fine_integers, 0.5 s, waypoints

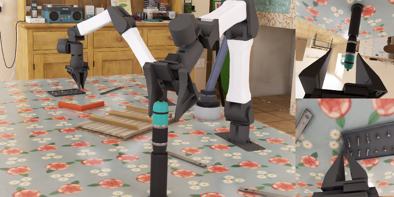R 330 -575 25, -1 -1 -100, 99 14 -1, 13. L 454 553 185, 68 44 -59, -54 84 0, 69. Camera 938 1542 473, -40 -89 -22, -92 40 2
32989,-57548,2493,20562,23734,-218,1280,45370,55336,18463,-6208,21331,3185,6881

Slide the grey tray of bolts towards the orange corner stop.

33011,-57560,2403,20563,23735,-219,1280,44446,57152,19255,-6636,20828,3509,7281
